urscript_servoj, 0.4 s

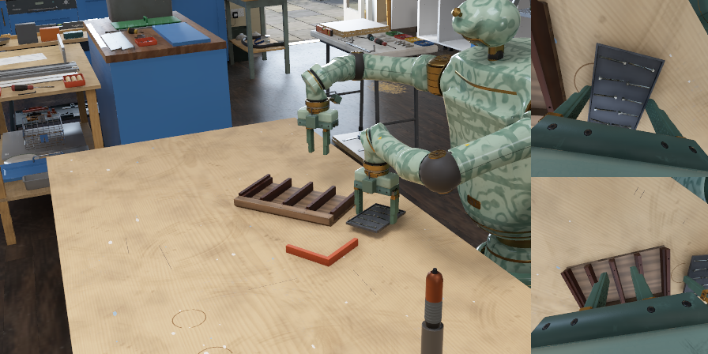R joints 99 68 -81 115 129 -117 47, 470 -331 901, 0 0 -100, -63 78 0, 38. L joints 90 2 -93 95 110 -108 -21, 419 -66 793, 1 1 -100, -51 86 0, 96. Torso joints 215. Base. Camera 1199 1435 1598, -28 -88 -38, -94 32 -6
servoj([1.7270, 1.1806, -1.4092, 1.9998, 2.2557, -2.0365, 0.8184]) # right
rq_move(167) # right
servoj([1.5746, 0.0325, -1.6192, 1.6660, 1.9184, -1.8762, -0.3676]) # left
rq_move(33) # left
set_torso([0.215])
set_base([0.000, 0.000, 0.0000])

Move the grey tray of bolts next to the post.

servoj([1.7258, 1.1824, -1.4084, 2.0013, 2.2549, -2.0342, 0.8167]) # right
servoj([1.5393, 0.0028, -1.6372, 1.6454, 1.8746, -1.8557, -0.3634]) # left
rq_move(60) # left
set_base([0.000, 0.000, 0.0001])
